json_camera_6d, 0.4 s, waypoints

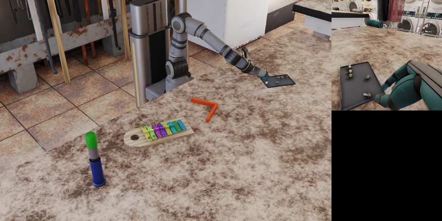R 477 -160 1785, 41 33 85, 79 33 -51, 4, tips 13 27 105, 13 51 106, 5 36 62. Base. Camera 967, -3 -82 -58
{"arm": {"position": [0.477, -0.160, 1.785], "rotation": [0.451, -0.884, 0.122, 0.792, 0.334, -0.511], "gripper": 0.004, "thumb": [0.013, 0.027, 0.105], "index": [0.013, 0.051, 0.106], "middle": [0.005, 0.036, 0.062]}, "base": [0.000, 0.000, 0.000]}

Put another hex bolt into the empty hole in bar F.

{"arm": {"position": [0.500, -0.152, 1.813], "rotation": [0.312, -0.941, -0.129, 0.795, 0.333, -0.507], "gripper": 0.004, "thumb": [0.013, 0.027, 0.105], "index": [0.013, 0.052, 0.106], "middle": [0.005, 0.036, 0.062]}, "base": [0.000, 0.000, 0.000]}
